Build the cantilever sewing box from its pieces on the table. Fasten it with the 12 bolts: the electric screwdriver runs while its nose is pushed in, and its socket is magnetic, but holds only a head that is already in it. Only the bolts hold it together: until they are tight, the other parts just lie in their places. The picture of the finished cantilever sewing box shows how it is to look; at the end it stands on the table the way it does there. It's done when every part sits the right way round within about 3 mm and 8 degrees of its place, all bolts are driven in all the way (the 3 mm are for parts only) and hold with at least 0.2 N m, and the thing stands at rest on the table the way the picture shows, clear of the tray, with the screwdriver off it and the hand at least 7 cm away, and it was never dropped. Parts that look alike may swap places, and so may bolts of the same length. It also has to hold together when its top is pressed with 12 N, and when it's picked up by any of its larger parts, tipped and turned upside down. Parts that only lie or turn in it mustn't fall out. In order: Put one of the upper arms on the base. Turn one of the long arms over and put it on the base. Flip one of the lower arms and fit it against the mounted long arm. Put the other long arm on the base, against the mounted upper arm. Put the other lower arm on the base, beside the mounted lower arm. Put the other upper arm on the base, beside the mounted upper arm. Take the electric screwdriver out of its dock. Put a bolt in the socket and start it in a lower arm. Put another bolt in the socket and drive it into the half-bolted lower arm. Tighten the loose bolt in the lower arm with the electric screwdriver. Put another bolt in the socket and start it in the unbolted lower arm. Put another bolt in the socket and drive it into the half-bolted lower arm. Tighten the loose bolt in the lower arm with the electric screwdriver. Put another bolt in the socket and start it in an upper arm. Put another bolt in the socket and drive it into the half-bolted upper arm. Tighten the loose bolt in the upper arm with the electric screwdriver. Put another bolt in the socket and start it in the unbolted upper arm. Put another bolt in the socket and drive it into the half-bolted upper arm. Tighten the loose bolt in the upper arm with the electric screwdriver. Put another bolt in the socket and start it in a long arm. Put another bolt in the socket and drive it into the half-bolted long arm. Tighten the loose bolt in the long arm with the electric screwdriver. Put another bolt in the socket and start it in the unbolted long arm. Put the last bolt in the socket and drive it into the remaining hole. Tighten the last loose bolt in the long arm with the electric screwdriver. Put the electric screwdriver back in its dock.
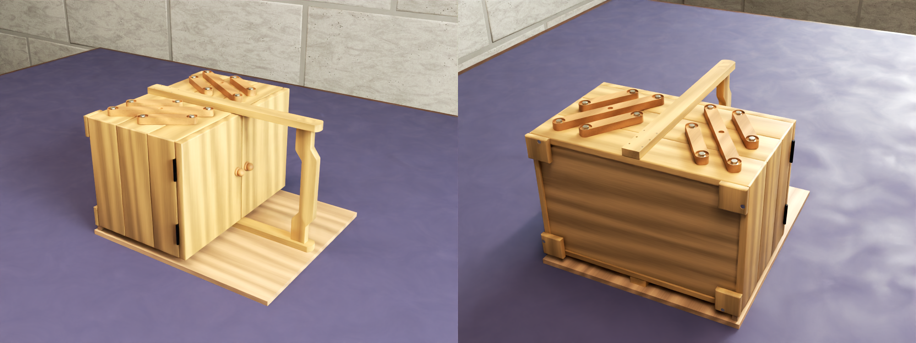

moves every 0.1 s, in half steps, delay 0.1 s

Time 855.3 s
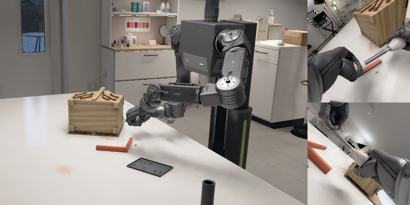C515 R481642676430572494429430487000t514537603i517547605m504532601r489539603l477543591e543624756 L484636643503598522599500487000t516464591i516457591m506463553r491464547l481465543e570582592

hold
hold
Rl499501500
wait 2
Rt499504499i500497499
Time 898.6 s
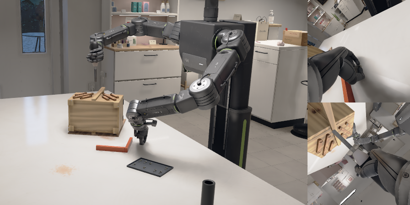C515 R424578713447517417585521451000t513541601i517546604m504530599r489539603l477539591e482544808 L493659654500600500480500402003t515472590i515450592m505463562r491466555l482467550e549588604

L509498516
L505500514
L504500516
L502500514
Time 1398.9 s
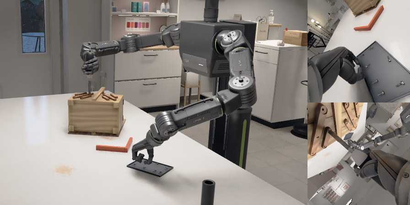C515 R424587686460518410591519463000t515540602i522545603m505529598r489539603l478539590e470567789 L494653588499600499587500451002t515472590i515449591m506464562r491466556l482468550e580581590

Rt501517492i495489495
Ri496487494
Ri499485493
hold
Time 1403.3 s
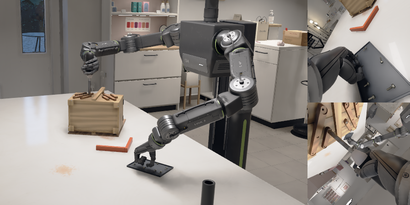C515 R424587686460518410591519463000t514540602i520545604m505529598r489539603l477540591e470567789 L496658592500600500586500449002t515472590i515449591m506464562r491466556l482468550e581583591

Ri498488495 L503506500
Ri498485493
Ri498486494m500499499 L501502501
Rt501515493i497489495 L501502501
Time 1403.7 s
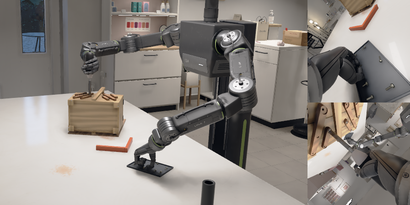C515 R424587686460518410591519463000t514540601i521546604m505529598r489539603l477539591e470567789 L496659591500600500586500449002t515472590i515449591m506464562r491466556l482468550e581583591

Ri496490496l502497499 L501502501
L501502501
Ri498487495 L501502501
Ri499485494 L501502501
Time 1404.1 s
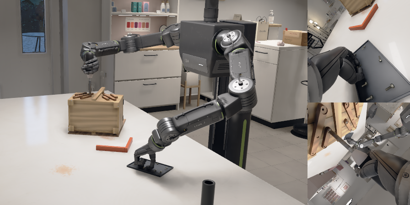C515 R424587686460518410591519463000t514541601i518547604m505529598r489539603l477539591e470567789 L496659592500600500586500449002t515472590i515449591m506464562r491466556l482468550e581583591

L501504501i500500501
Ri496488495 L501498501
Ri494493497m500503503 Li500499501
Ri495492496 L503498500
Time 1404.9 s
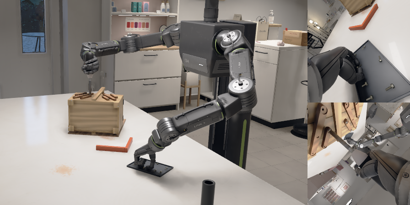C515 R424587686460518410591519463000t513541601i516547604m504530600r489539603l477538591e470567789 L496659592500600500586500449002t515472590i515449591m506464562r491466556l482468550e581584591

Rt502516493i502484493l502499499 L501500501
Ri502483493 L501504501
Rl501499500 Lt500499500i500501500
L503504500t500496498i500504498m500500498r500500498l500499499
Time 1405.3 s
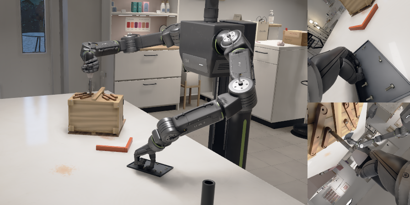C515 R424587686460518410591519463000t513540602i517547604m505530599r489539603l477538590e470567789 L496659592499600500586500449002t515472590i515450591m506464562r491466556l482468550e581584591

Ri499487494m500499499 Lt501494498i501505498m500500497l500500498
Rt502515493i498488495l502498499 Li501505498r500500497
Lm500500497l501500498
Rm500499499 Lm500500497r500500498l501500498
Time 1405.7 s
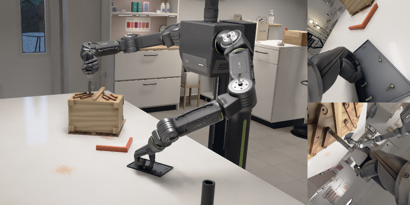C515 R424587686460518410591519463000t514541601i519546604m505530599r489539603l477539591e470567789 L496660592500600500586500449000t515467589i516454589m506464559r492466553l482467548e581584591

Ri498487494 Lt500499500i500501501r500500498
Ri498486494 Lm500500498r500500498l500500498
Lm500499498r500499498
Rm500498499 Lt500498500i500502500l500499499
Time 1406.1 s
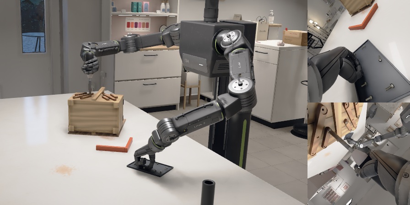C515 R424587686460518410591519463000t514541601i518547604m504529599r489539603l477539591e470567789 L496660592500600500586500449000t515466589i516455590m506463556r492466550l482467545e581584591

hold
Lr500499499l500499500
Lt500498499
Lm500500501
Rm500498498
L501496501
L501490501
L501486501
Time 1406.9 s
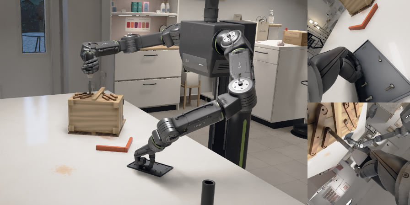C515 R424587686460518410591519463000t514541601i518547604m504529598r489539603l477539591e470567789 L496659592500600499586500449000t515466589i516455590m506463556r492465549l482466545e581584591

L501482501t500497499i501504499m500500499
L501482501t500496498i501504498m500500498r500499499l500499499
L501482501i501505498r500499498
Rl501499499 Lt500495498m500500498l500499498
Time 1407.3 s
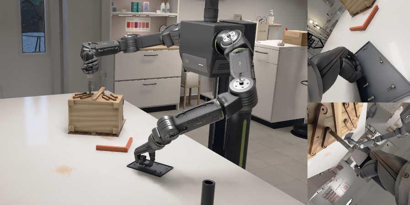C515 R424587686460518410591519463000t514541601i518547604m504529598r489539603l477539591e470567789 L496657592500600499586500449000t515466589i516455591m506463555r492464549l482465545e582582590

hold
hold
Rl500499500
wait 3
Rm501498498 L506496503i501505497
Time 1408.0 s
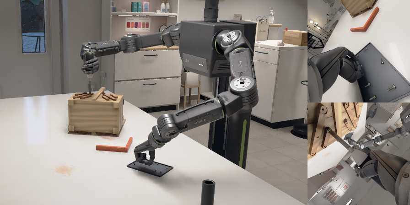C515 R424587686460518410591519463000t514541601i518547604m504529598r489539603l477539591e470567789 L496656592500600499586500449000t515466590i516455591m506463553r492464547l482465543e582582590

L510494507
L519494518
Ri499485493 L529494531
L543494545501502499500
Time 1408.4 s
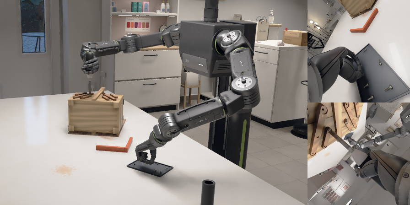C515 R424587686460518410591519463000t514541601i520546604m505528597r489539603l477539591e470567789 L498655594500600499586500449000t515466590i517455591m506463553r492464547l482465543e584581590

Ri497487494l501498499 L555494558t501495498
Ri494491497m500498499l501498499 L562496565
Ri494490496m499504504 L563498567500502500500
Ri497487494 L556498562501508501500
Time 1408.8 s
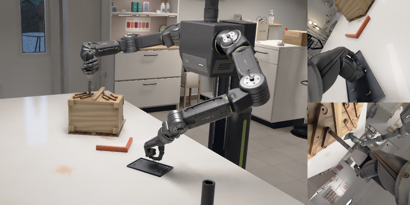C515 R424587686460518410591519463000t514541601i518547604m505529598r489539603l477539590e470567789 L507655603500600499586500449000t515466590i517455591m506463553r492464547l482465543e593578589

Ri498485493m500502502 L549498555501516501500
Rm500499499 L537498542503528500500
L527500532501536499500
Rt503515493i502484493 L521500525501542499500
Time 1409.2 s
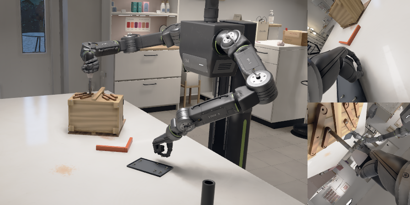C515 R424587686460518410591519463000t513540601i514547604m505530599r489539603l477539590e470567789 L514655611500600500579500438000t515466590i517455591m506463553r492464547l482465543e596576589

Rt503516493 L516502520500544500500
L515502516500546500500
Rm500499499l501499500 L514502515500548500500e477506499
L515500516500548500500
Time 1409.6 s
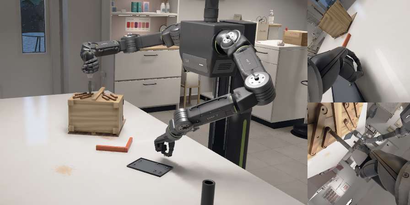C515 R424587686460518410591519463000t513540601i516547604m504530599r489539603l477539590e470567789 L517655614500600500560500420000t515466590i517455591m506463553r492464547l482465543e594578589

Ri501485493m500498499 L514500515500548500500i500505496
Rl501499500 L515500516501548499500
L514500515501548499500
Rt502515493i498487494m500498498 L515502516500546500500
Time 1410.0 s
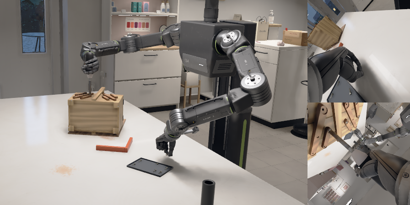C515 R424587686460518410591519463000t514540601i519546604m504529599r489539603l476540591e470567789 L519655616500600500536500407000t515466590i516455591m506463553r492464547l482465543e591579589

Ri498487495 L515502516500546500500i501505497
L515502516500548500500
Rt502516493i501485494 L514500515500548500500
Rt501515493 L514500515500548500500
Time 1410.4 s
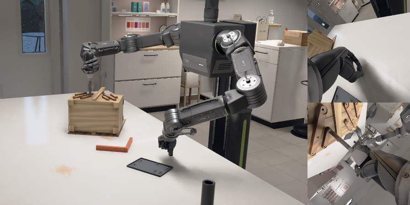C515 R424587686460518410591519463000t514541601i518547604m504529598r489539603l476539591e470567789 L521656619499600500510500401000t515466590i516455591m506463553r492464547l482465543e587581590

L515500516499546499500
Ri497486494 L515500516499546499500
L515502516500546500500t501496498e465498500
L514504515500544500500
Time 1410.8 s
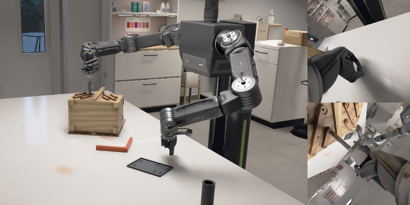C515 R424587686460518410591519463000t513540601i515547604m504529598r489539603l476539591e470567789 L523656621500600500484500401000t515466590i516455591m506463553r492464547l482465543e583582590

Rt502515493i502484493m501498498 L512506510500538500500e462488498
L511508509500530500500
L508508506500520500500e473490498
L507508504500512500500
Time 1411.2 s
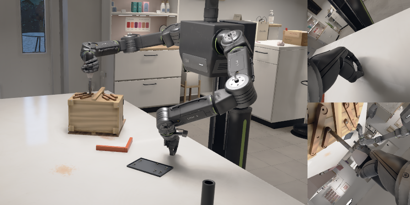C515 R424587686460518410591519463000t513540601i514547604m505528597r489539603l476539591e470567789 L525658623500600500466500406000t516466590i516455591m506463553r492464547l482465543e578580590

L503508503
Le487496498
hold
hold
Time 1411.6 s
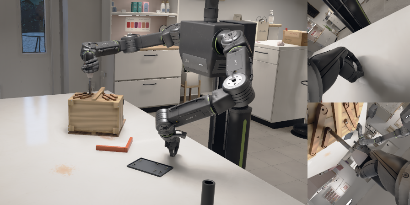C515 R424587686460518410591519463000t513540601i514547604m505528597r489539603l476539591e470568789 L525659623500600500463500407000t516466590i516455591m506463553r492464547l482465543e576579589

Rt501515493l501499499
Ri502483492
hold
Ri500485493m500498498l500499500 L503500500
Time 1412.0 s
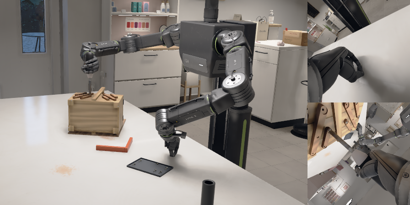C515 R424587686460518410591519463000t514541601i520545604m505528597r489539603l477539591e470568789 L525659623500600500463500407000t516466590i516455591m506463553r492464547l482465543e576579589

Ri497490496 L503502500
Ri498489496 L501504499
Ri500485494l501498499 L501506499
Ri499486494
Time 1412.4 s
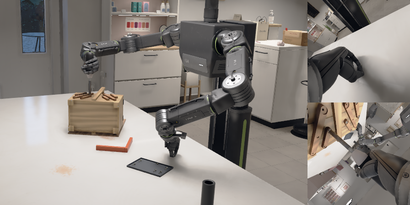C515 R424587686460518410591519463000t513541601i517547604m505528597r489539603l476540591e470568789 L525659623500600500463500407000t516466590i516455591m506463553r492464547l482465543e576580589

Ri500485493m500498499 L503504500
Ri501484493 Lt500497498i500503498
Ri496488495 L503498500t500499500i500501500
Rt500515494i494494498 Lt500501500i500499500
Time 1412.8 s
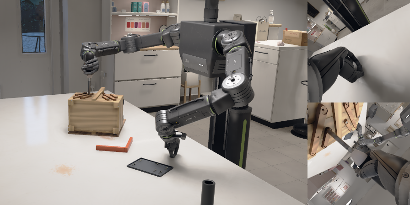C515 R424587686460518410591519463000t514540601i522544603m505527597r489539603l478540591e470568789 L525660623500600500463500407000t516466590i516455591m506463553r492464547l482465543e576580590

Ri495492497 Lt500502500i500498500
Ri498487494 Lt500503500i500497500
Lt499505500i499495500m500501503r500500501l500501502
Rm500498498 Lm500500505
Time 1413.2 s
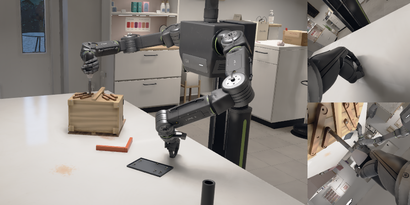C515 R424587686460518410591519463000t513540601i517546604m505528597r489539603l477540591e470568789 L525660623500600500463500407000t515469590i516452591m506463554r492464548l482465543e576580589

Rt502515493i499486494 L501500501m500501506r500502505l500502505
Li500499501m499500505r500501503l500500503
Rt503516493 L501498501m499500504l500500503
Ri502484493l500499500 L501496501m500500502r500500502
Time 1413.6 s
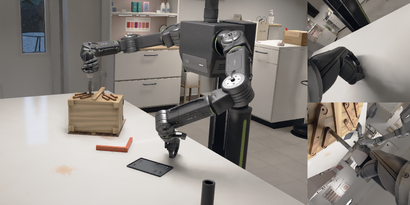C515 R424587686460518410591519463000t513540601i514547604m505527596r489539603l476539591e470568789 L525660623500600500463500407003t515472590i515449592m505464560r492465551l482466548e576580590

L501490501m500500502
Rt502516493 L503484500l500500501
Ri498487494 L503480500r500501503l501501502
Rt501515493l501498499 L503484500
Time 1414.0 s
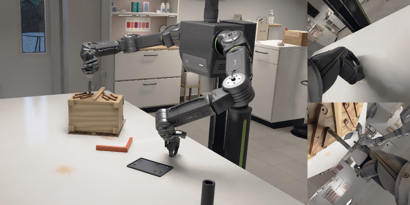C515 R424587686460518410591519463000t513540601i518546604m505527596r489539603l476540591e470568789 L525658623500600500463500407003t515472590i515449592m505464562r492466554l482466549e577579589

hold
Ri501485493m500499499
Rt502516493i502484493l500499500
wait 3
Rl500498499
Rm500499500
hold
Rl499499500
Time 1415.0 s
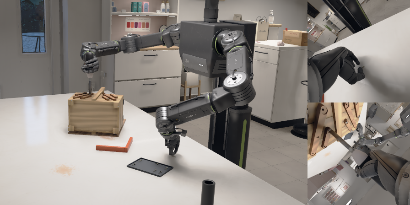C515 R424587686460518410591519463000t513540602i514547604m505527597r489539603l475541592e470568789 L525657623500600500463500407003t515472590i515449592m505464562r492467556l482467550e577578589

hold
hold
hold
Rm500498499
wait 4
Rl499498500
Rm501498498
hold
Rt501516492
Rm500499499
Rl500497499 L501496501499500499500
Rt501515493i502483492 L503492503499498499500
L504488507494492497500
Ri501484493 L505486511493486496500
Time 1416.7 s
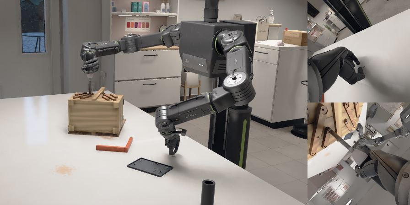C515 R424587686460518410591519463000t513541601i518546604m505528597r489539603l475540591e470568789 L525656623501600499465499406003t515472590i515449592m505464562r492467556l482467550e577578589

Ri499488495l500497499 L509486519487478493500
L511490523485470490500
L512494527481464488500
Ri497489496m500498499l500497499 L511496529481460488500
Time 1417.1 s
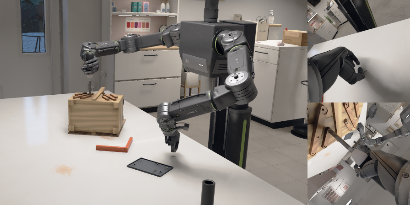C515 R424587686460518410591519463000t514541601i520546604m505528597r489539603l476540591e470568789 L526654626506599491479493403003t515472590i515449592m505464562r492467556l482467550e579577588

Rt500514494 L511498529481460488500
Ri497488495l500497499 L509498527482458490500
Ri499486494 L508500526482456492500
Ri499485493 L506500524483456494500
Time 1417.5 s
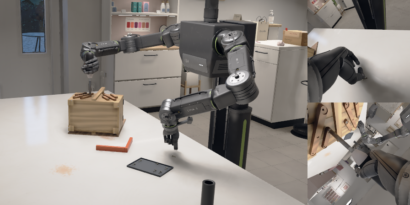C515 R424587686460518410591519463000t513540601i518547604m505527597r489539603l476540591e470568789 L528654630516597483501482402003t515472590i515449592m505464562r492467556l482467550e579577588

Ri498487494 L504500521485454495500
Ri498488495 L502500520486454497500
Rt501515493i499487494 L502500520487454498500e504496499
Ri500486494 L501500518489454500500
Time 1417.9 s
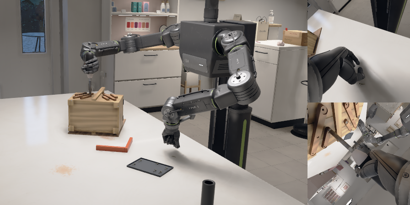C515 R424587686460518410591519463000t513540601i518546604m505527597r489539603l476540591e470568789 L528654634523595479526474407003t515472590i515449592m505464562r492467556l482467550e581577588

Ri499487494 L500498514490454498500
Ri500486494 L500498514492452500500
Ri498488495l501497499 L500498511493452501500
L500498511493452501500
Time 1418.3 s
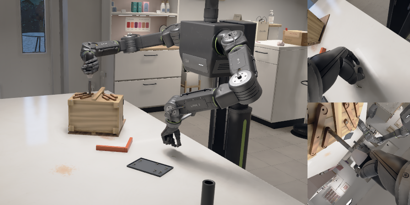C515 R424587686460518410591519463000t514541601i521545604m505527597r489539603l477540591e470567789 L528654636529594481549469419003t515472590i515449592m505464562r492467556l482467550e582577588

Ri496490496 L500500508493452501500
Ri497489495m500498498 L498498507494452503500
Ri497487494 L498498504494452503500
Rt501514494 L498498504496452504500
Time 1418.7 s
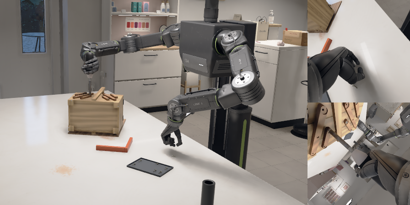C515 R424587686460518410591519463000t513541601i518546604m505527596r489539603l477539591e470567789 L527654637533593486569466436003t515472590i515449592m505464562r492467556l482467550e585578588

Rt501515494i499486494 L499498501497452506500
Ri501485493m500499499 L499498499497452508500
L499498496497452508500
Ri499486494 L499500496498452507500
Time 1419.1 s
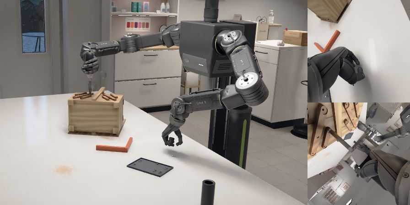C515 R424587686460518410591519463000t513540602i518546604m505527596r489539603l477539591e470567789 L527654637532594494585468458003t515472590i515449592m505464562r492467556l482467550e589578589

Rt502516493i498488495 L499500496498452507500
L500500494498452507500
L500498492500454508500
Ri500485494 L502500487498454510500
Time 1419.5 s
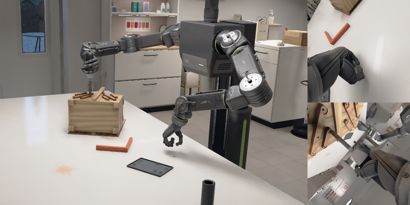C515 R424587686460518410591519463000t513540602i516547604m505527596r489539603l477539591e470568789 L526654637530595501594471483003t515472590i515449592m505464562r492467556l482467550e592579589

Ri501485493l500498499 L502498484500454511500
Rm500499500 L502500482500452511500
Rt501516493i497488495 L502500482501452513500
Rt500516493i494492497 L503500483501454513500e518500502
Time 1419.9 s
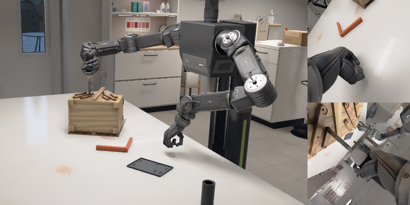C515 R424587686460518410591519463000t515540602i522544603m504527597r489539603l478539590e470568789 L526654634522597509597477509003t515472590i515449592m505464562r492467556l482467550e597580590

Ri495491497m501499499 L503498483501454513500
Ri498487494 L505498479501454513500
Ri499485493 L505498476501454516500
L508498473501454516500
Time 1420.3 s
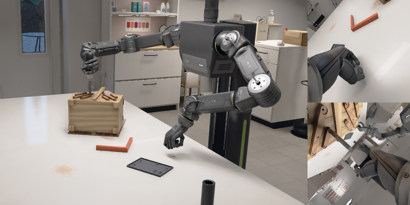C515 R424587686460518410591519463000t514540601i521545604m505527596r489539603l477539590e469568789 L526654631512598514593484534003t515472590i515449592m505464562r492467556l482467550e600580590

Ri496489495m500498499 L509500472501454518500
Rl500498499 L512500469501454518500
L511500468501456518500
Ri497487495 L512498469501456518500
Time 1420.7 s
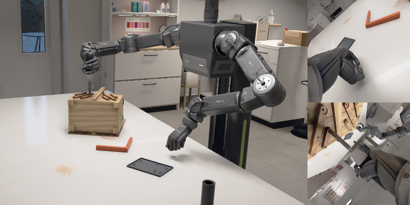C515 R424587686460518410591519463000t513540601i519546604m505527597r489539603l477539590e469568789 L527654626498599516582492557003t515472590i515449592m505464562r492467556l482467550e605579592

Rt502515493 L511498471501458518500
Ri499486494 L511498473501462516500
Ri500485493l500499500 L508500479501470513500
L507500485500478508500
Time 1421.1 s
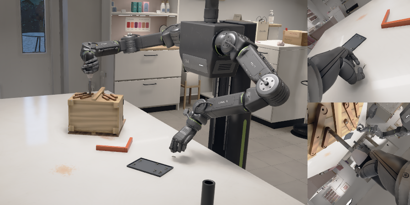C515 R424587686460518410591519463000t514540601i518546604m505527597r489539603l477539590e469568789 L527654621486598515568498573003t515472590i515449592m505464562r492467556l482467550e608579592

L505500490500486506500
Rt503516493l500499500
hold
Rl499499500
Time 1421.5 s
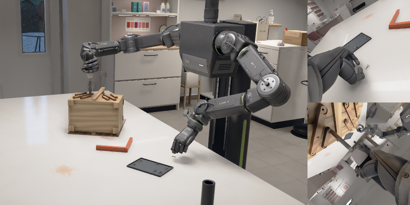C515 R424587686460518410591519463000t513540602i514547604m505527597r489539603l476540591e469568789 L528654620483597514563500577003t515472590i515449592m505464562r492467556l482467550e608580593

Rt502517492
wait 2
Rl500498499
hold
Ri502484493m500499499
Rl499499500
Rt502516493i500485494
Rt501515493i496489495
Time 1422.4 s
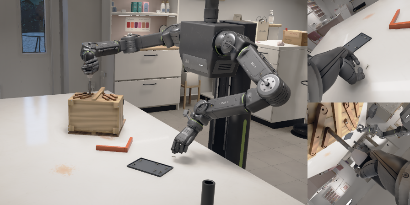C515 R424587686460518410591519463000t514540601i520546604m505527596r489539603l476541591e469568789 L528654620483597514563500577003t515472590i515449592m505464562r492467556l482467550e608580593

Ri497488495l500497499
Ri500485493 L501500501
L500502503
Ri498486494 L497504506
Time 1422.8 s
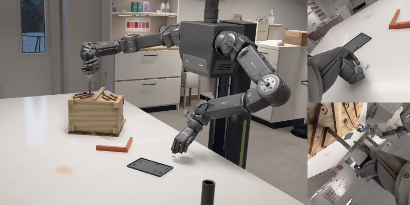C515 R424587686460518410591519463000t514541601i520545604m505527596r489539603l477540591e469568789 L527654620483597514563500577003t515472590i515449592m505464562r492467556l482467550e608580593

Ri497488495 L497506506
Rt501515494 L496506507
Rl500497499 L496508507
Ri496487494 L496508507
